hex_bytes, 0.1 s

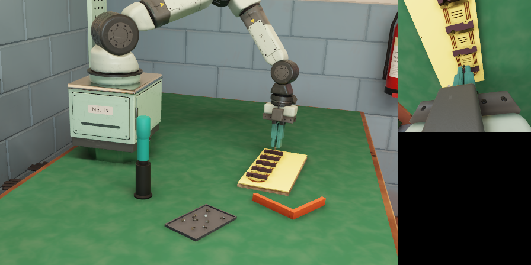R 263 495 1462, -4 99 -10, -93 0 38, 6. Camera 552, 1 31 95, 100 -4 0

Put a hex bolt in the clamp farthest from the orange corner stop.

7987E083F800800800EBC
